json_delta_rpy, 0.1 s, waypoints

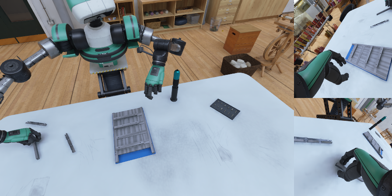R 491 -457 17, 0 -1 -100, -44 90 -1, 25, tips 15 27 125, 24 67 126, 6 67 125, -10 40 66, -22 39 60. L 519 219 233, 0 0 -100, -82 58 0, 31, tips 15 -24 124, 24 -70 126, 6 -70 126, -10 -40 66, -21 -40 59. Base. Camera 998 112 694, -69 12 -71, 22 97 -5

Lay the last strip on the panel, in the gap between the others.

{"right": {"position": {"x": 0.0, "y": -0.2, "z": -1.5}, "rotation": {"roll": 0.4, "pitch": 0.2, "yaw": 0.0}, "grip": 0.27, "thumb": {"thumb_x": 0.2, "thumb_y": -0.9, "thumb_z": -0.1}, "index": {"index_x": 0.0, "index_y": 0.5, "index_z": 0.0}, "middle": {"middle_x": 0.0, "middle_y": 0.8, "middle_z": 0.0}, "ring": {"ring_x": 0.0, "ring_y": 0.0, "ring_z": 0.1}, "little": {"little_x": 0.1, "little_y": 0.1, "little_z": -0.5}}, "left": {"rotation": {"roll": 0.5, "pitch": -0.1, "yaw": -0.2}, "grip": 0.32, "thumb": {"thumb_x": 0.1, "thumb_y": -0.4, "thumb_z": 0.5}, "index": {"index_x": 0.0, "index_y": 0.4, "index_z": 0.0}, "middle": {"middle_x": 0.0, "middle_y": 0.7, "middle_z": 0.0}, "ring": {"ring_x": -0.1, "ring_y": -1.2, "ring_z": -1.0}, "little": {"little_x": 0.0, "little_y": 0.1, "little_z": -1.6}}, "base": {"forward": 0.4, "left": 0.4, "turn_left": 0.0}}
